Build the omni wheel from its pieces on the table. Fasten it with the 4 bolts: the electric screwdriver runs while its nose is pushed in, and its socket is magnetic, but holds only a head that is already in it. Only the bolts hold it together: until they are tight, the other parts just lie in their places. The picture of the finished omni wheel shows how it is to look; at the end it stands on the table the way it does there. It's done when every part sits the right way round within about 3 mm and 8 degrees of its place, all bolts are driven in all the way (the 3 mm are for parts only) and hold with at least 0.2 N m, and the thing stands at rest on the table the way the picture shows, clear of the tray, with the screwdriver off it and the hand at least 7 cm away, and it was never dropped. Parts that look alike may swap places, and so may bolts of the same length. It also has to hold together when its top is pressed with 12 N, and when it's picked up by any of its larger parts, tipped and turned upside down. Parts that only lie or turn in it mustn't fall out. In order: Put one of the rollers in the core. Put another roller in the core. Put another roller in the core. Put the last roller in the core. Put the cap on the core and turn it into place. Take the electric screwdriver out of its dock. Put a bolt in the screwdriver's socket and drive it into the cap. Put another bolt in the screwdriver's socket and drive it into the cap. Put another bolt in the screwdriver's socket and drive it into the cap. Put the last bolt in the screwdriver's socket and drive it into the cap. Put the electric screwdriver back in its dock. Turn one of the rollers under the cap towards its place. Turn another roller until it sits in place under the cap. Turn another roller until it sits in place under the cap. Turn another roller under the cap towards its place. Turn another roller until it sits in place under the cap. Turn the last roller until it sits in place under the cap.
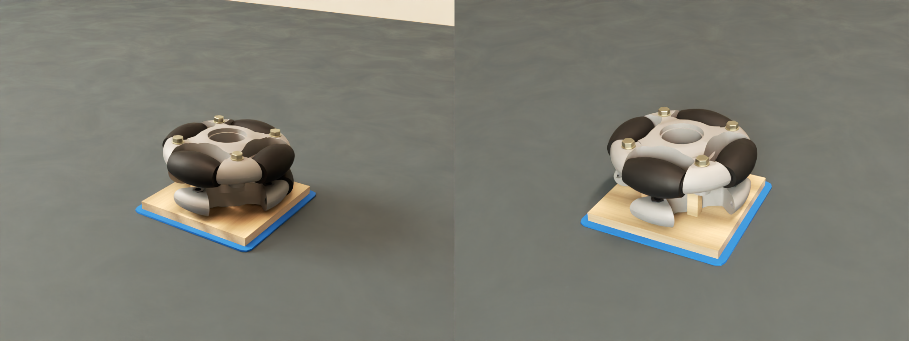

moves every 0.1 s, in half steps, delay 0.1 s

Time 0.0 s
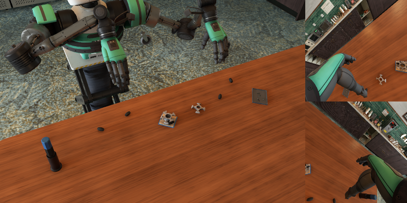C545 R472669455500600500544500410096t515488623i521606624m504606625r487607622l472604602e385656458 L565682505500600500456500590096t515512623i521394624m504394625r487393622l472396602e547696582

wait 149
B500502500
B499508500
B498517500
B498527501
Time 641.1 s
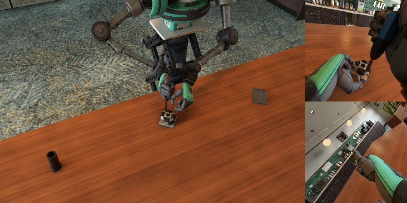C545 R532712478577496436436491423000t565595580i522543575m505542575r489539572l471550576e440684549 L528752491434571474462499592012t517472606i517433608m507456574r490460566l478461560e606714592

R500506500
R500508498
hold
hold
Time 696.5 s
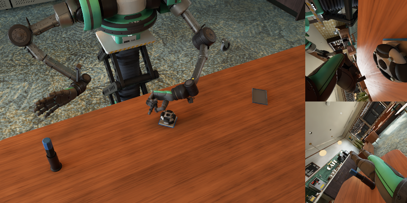C545 R410714450528495404404491472049t569588586i534646593m505657598r477648593l451624582e359670517 L505742475442552437571494429000t521456581i518452625m507456574r490460566l477461560e570697563

L598504509534500469500
L596506510536500467500
L588510511534500467500
L574516509529500472500
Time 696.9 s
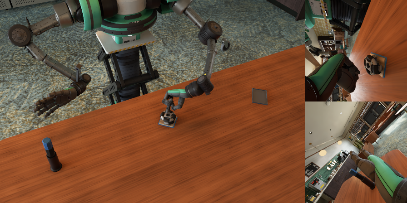C545 R410714450528495404404491472049t569588586i534646593m505657598r477648593l451624582e359670517 L525744478457578453569495428000t521456581i518452625m507456574r490460566l477461560e574688559

L543526504516500486500
L516530502505500495500
L502522500502500498500
L500510500
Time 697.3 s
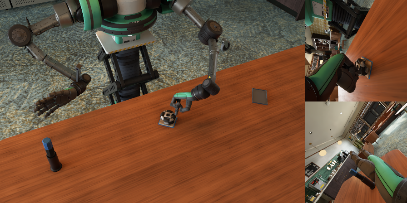C545 R410714450528495404404491472049t569588586i534646593m505657598r477648593l451624582e359671517 L531750478463584460569496428000t521456581i518452625m507456574r490460566l477461560e573687557

L498506500
L498506500
L496508501
L496508501
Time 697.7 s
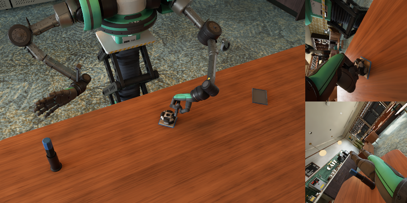C545 R410714450528495404404491472049t569588586i534646593m505657598r477648593l451624582e359670517 L531751478463584460569496428000t521456581i518452625m507456574r490460566l477461560e572687556

L498506500
hold
Li499498501
Li499497501
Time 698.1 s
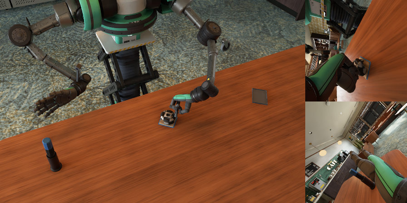C545 R410714450528495404404491472049t569588586i534646593m505657598r477648593l451624582e359670517 L531752478463584460569496428000t521456581i518454624m507456574r490460566l477461560e572688556

hold
Li499496501
L496500503
Li499495501
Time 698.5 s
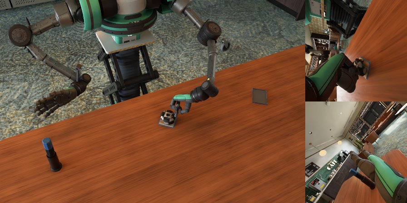C545 R410714450528495404404491472049t569588586i534646593m505657598r477648593l451624582e359670517 L531752479463584460569496428000t521456581i518455624m507456574r490460566l477461560e572688556

L496500503i499495501
hold
L496500501
L496502501
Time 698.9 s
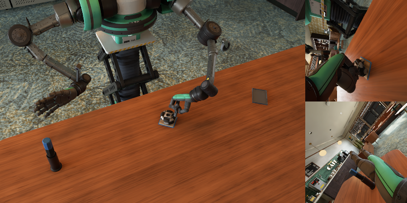C545 R410714450528495404404491472049t569588586i534646593m505657598r477648593l451624582e359670517 L530751479463584460569496428000t521456581i518455624m507456574r490460566l477461560e572688557

L494502501i499494502
hold
L498502500i499494502
hold
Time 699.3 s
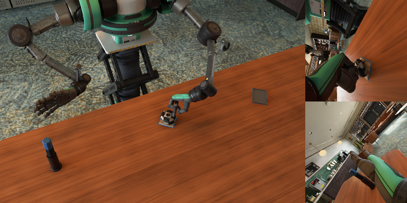C545 R410714450528495404404491472049t569588586i534646593m505657598r477648593l451624582e359671517 L529752479463584460569496428000t521456581i517449626m507456574r490460566l477461560e572688557

L500496502
L500494502
L500492500i500502499
L498490500i501504499
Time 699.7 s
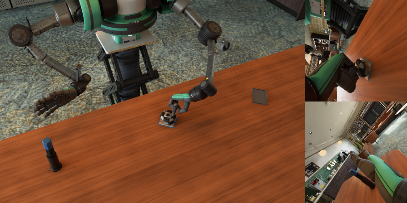C545 R410714450528495404404491472049t569588586i534646593m505657598r477648593l451624582e359670517 L529751479463584460569496428000t521456581i517448626m507456574r490460566l477461560e572688557

L498490500
L496490503
L496490513
L493492523
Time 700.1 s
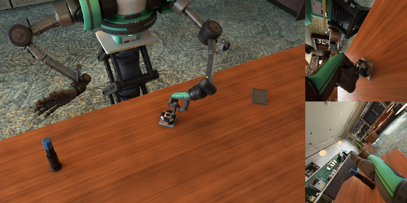C545 R410714450528495404404491472049t569588586i534646593m505657598r477648593l451624582e359670517 L528749480463584460569496428000t521456581i517452625m507456574r490460566l477461560e574687558

L490500534
L489504538
L489504536
L491502527
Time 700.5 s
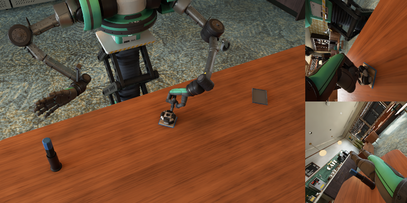C545 R410714450528495404404491472049t569588586i534646593m505657598r477648593l451624582e359670517 L526749487463584459569495428000t521456581i517452625m507456574r490460566l477461560e578688564

L496504515
L498504502
L500506498
L500506498
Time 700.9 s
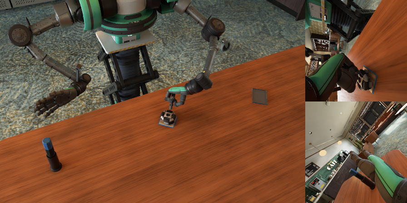C545 R410714450528495404404491472049t569588586i534646593m505657598r477648593l451624582e359670517 L526750489463584460569496428000t521456581i517452625m507456574r490460566l477461560e578688565

L500508498
L500510500
L500506500
hold
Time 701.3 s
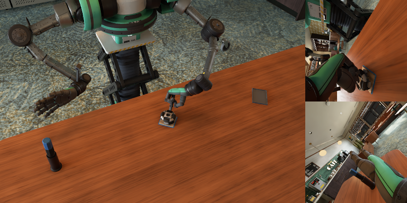C545 R410714451528495404404491472049t569588586i534646593m505657598r477648593l451624582e359670517 L526751489463584460569496428000t521456581i517452625m507456574r490460566l477461560e578689565

hold
Li500501500
hold
hold
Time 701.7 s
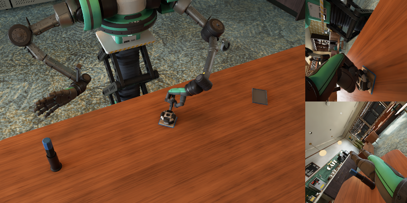C545 R410714450528495404404491472049t569588586i534646593m505657598r477648593l451624582e359671517 L526751489463584460569496428000t521456581i517452625m507456574r490460566l477461560e578689565

L499502496
hold
L499502494
L499504494
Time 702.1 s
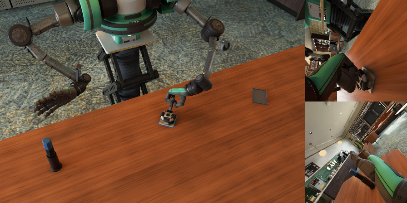C545 R410714450528495404404491472049t569588586i534646593m505657598r477648593l451624582e359670517 L526751489463584460569496428000t521456581i517452625m507456574r490460566l477461560e577689565

L497504494i500501500
hold
L499504496
Li499499500
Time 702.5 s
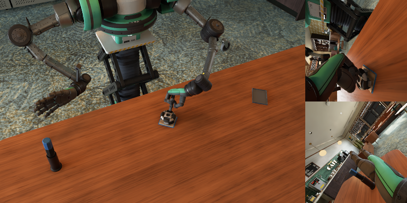C545 R410714450528495404404491472049t569588586i534646593m505657598r477648593l451624582e359671517 L525751488463584460569496428000t521456581i517453624m507456574r490460566l477461560e577689564

L502500500
L502496500
L502492500i499498501
L500490498i499498501
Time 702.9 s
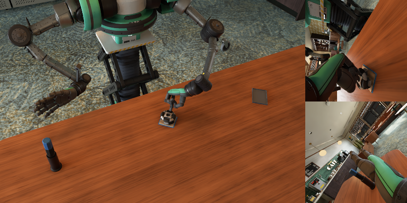C545 R410714450528495404404491472049t569588586i534646593m505657598r477648593l451624582e359670517 L525751488463584460569496428000t521456581i517454624m507456574r490460566l477461560e577688564

L500490498i500498501
L498486498
L496476499
L487468494497500504500
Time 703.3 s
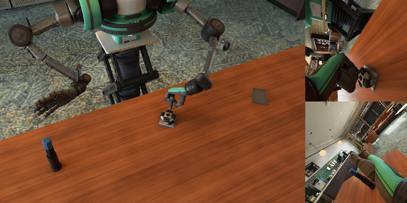C545 R410714450528495404404491472049t569588586i534646593m505657598r477648593l451624582e359670517 L525747487463584460569496428000t521456581i517452625m507456574r490460566l477461560e578687564

L463470483484500516500
L440478472471500526500
L425490467466500531500
L421498466464500533500
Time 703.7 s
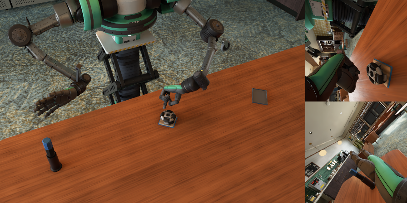C545 R410714450528495404404491472049t569588586i534646593m505657598r477648593l451624582e359670517 L513742481451569447570494429000t521456581i518452625m507456574r490460566l477461560e576691565

L419502464464500535500
L423506466468500530500
L436516472477500521500
L453526480486500514500
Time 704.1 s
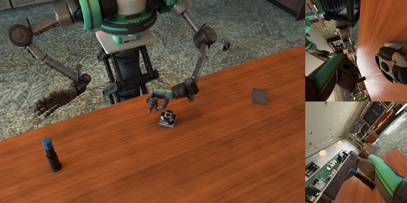C545 R410714450528495404404491472049t569588586i534646593m505657598r477648593l451624582e359670517 L497743474439544434571494430000t521456581i518452625m507456574r490460566l477461560e567701564

L466532484493500507500
L474536489
L481534490
L485530494
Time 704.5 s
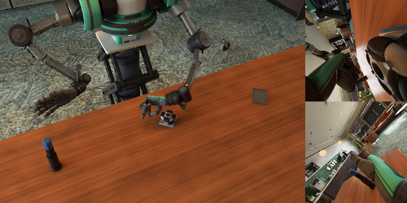C545 R410714450528495404404491472049t569588586i534646593m505657598r477648593l451624582e359670517 L491750471437540433571494430000t521456581i518452625m507456574r490460566l477461560e560704561

L492516497
hold
hold
hold
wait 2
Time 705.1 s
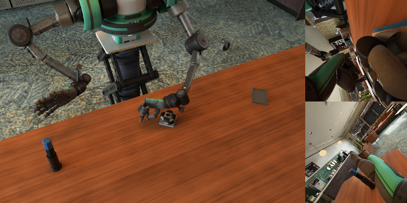C545 R410714450528495404404491472049t569588586i534646593m505657598r477648593l451624582e359670517 L490752470438540433571494430000t521456581i518452625m507456574r490460566l477461560e559705560

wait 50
L498500502
L489500509498500502500
L478498519497500504500
L473496524497500504500
L473496524499500504500
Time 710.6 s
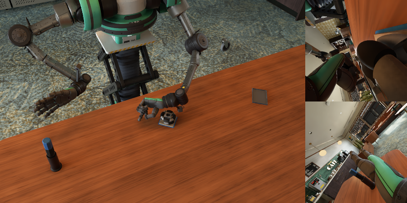C545 R410714450528495404404491472049t569588586i534646593m505657598r477648593l451624582e359670517 L487752473437538432571494430000t521456581i518452625m507456574r490460566l477461560e559707563

L477494523499500506500
L480494519
L489498509498500502500
hold
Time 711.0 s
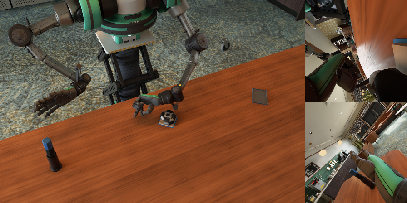C545 R410714450528495404404491472049t569588586i534646593m505657598r477648593l451624582e359670517 L482751477436535432571495430000t521456581i518452625m507456574r490460566l477461560e560708565

L500500500
hold
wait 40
L508494497
L522484495
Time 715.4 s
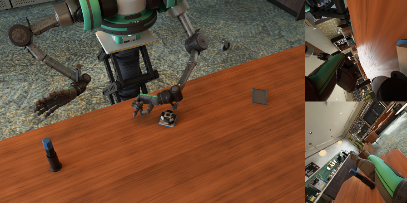C545 R410714450528495404404491472049t569588586i534646593m505657598r477648593l451624582e359670517 L482750477436535432571495430000t521456581i518452625m507456574r490460566l477461560e560708565

L541472491
L559460486
L573462488505500495500
L582470493516500484500
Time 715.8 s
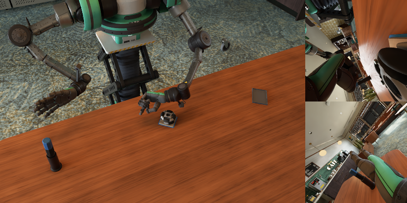C545 R410714450528495404404491472049t569588586i534646593m505657598r477648593l451624582e359670517 L494743475436537432572495430000t521456581i518452625m507456574r490460566l477461560e565704566

L585484501525500475500
L585494505532502470500
L586502509536502467500
L588504509536500465500
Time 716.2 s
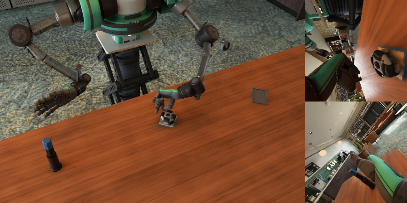C545 R410714450528495404404491472049t569588586i534646593m505657598r477648593l451624582e359670517 L513743476446562443570496429000t521456581i518452625m507456574r490460566l477461560e573693562

L582508509534500465500
L570512507530500470500
L547520506521500479500
L523528503
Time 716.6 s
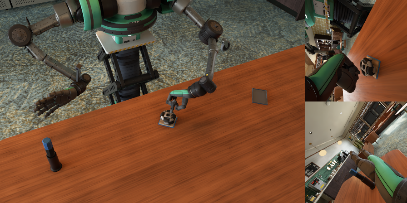C545 R410714450528495404404491472049t569588586i534646593m505657598r477648593l451624582e359670517 L528746479461582459569496428000t521456581i518452625m507456574r490460566l477461560e573687557

L508524503
L502512502500502498500
L500506502
L500506502
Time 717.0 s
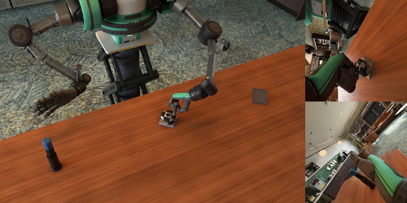C545 R410714450528495404404491472049t569588586i534646593m505657598r477648593l451624582e359670517 L529750479462583460569496427000t521456581i518452625m507456574r490460566l477461560e572687557

L500508502
L500510502
L500508500
L500504500
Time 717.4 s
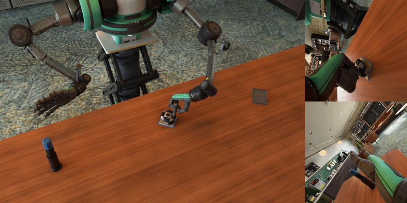C545 R410714450528495404404491472049t569588586i534646593m505657598r477648593l451624582e359670517 L529752479462583460569496427000t521456581i517451625m507456574r490460566l477461560e572688557

hold
hold
Li500502499
hold
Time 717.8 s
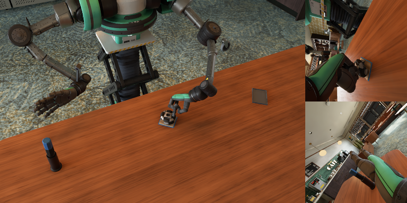C545 R410714450528495404404491472049t569588586i534646593m505657598r477648593l451624582e359670517 L529752479462583460569496427000t521456581i517451625m507456574r490460566l477461560e572688557

L502500500
hold
L504500497i500504499
L506500497
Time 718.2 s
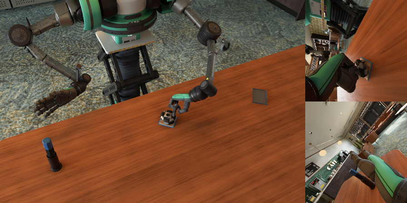C545 R410714450528495404404491472049t569588586i534646593m505657598r477648593l451624582e359670517 L530751479462583460569496427000t521456581i517451625m507456574r490460566l477461560e572688557

Li501506498
L504502497i500503499
hold
hold
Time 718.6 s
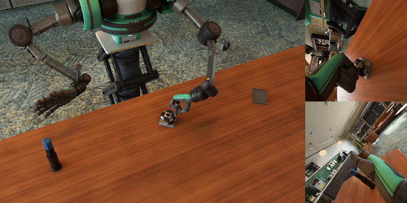C545 R410714450528495404404491472049t569588586i534646593m505657598r477648593l451624582e359671517 L531752479462583460569496427000t521456581i518455623m507456574r490460566l477461560e572688556

L500498500i499498501
L500496500
L500492500i499497501
L502492500
